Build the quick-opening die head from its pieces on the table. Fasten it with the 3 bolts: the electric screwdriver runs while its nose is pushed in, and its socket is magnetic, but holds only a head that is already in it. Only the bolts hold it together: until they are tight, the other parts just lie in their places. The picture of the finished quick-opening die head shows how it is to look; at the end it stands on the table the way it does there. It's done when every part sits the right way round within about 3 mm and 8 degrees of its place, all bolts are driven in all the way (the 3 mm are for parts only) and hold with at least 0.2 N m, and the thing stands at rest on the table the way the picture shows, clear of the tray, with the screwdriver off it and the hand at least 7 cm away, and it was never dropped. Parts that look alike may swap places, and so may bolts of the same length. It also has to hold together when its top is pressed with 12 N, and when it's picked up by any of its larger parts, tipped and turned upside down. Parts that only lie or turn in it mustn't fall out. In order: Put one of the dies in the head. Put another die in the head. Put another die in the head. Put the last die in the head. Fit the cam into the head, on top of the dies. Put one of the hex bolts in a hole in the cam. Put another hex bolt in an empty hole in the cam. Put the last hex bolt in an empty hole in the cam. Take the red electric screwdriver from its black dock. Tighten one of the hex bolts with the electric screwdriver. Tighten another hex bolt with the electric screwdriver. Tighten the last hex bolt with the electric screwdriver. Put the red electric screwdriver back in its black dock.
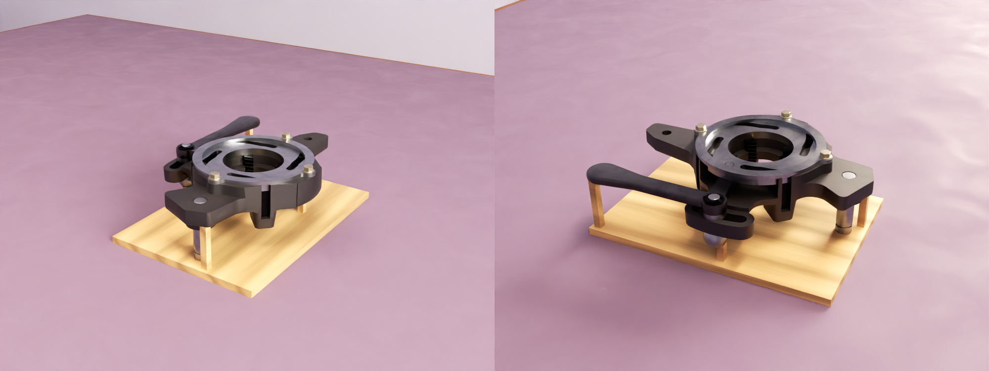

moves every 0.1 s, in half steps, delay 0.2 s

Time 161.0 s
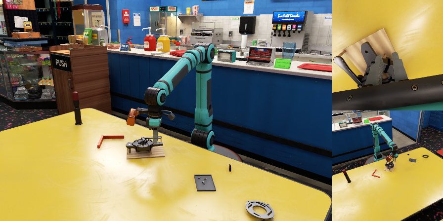C519 R488646548500600499497499400019

R570506477498394499500
R573506476498394499500
R572504478498394499500
R570504477500394500500
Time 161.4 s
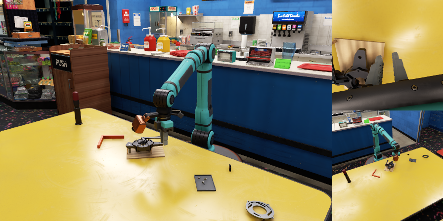C519 R498648544501600499551499414019

R570504477500394500500
R570506477500394500500
R570506477499394497500
R570506477499394497500
